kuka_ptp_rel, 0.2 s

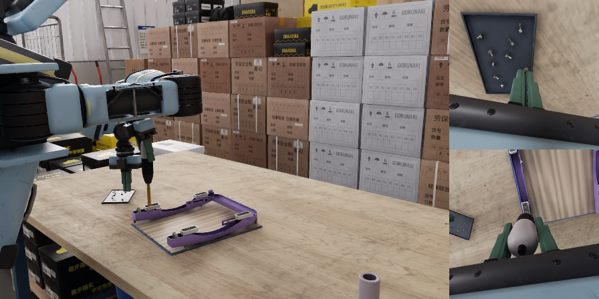R joints 114 12 -91 98 79 -90 95, 476 8 213, 20 -3 -98, -15 -99 0, 35. L joints 99 40 -98 76 91 -72 -110, 547 268 37, -8 -11 -99, 58 -82 4, 2. Torso joints 441. Base. Camera -235 -1089 514, 67 71 -22, 72 -69 -2

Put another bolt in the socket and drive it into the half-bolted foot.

R: PTP_REL {A1 0.87, A2 0.14, A3 -1.02, A4 0.14, A5 0.53, A6 0.96, A7 0.16}
R: GRIP(0.0)
L: PTP_REL {A1 1.78, A2 2.48, A3 -1.46, A4 7.28, A5 -3.34, A6 5.42, A7 1.08}
L: GRIP(0.2)
SET_torso({t1 -1.5})
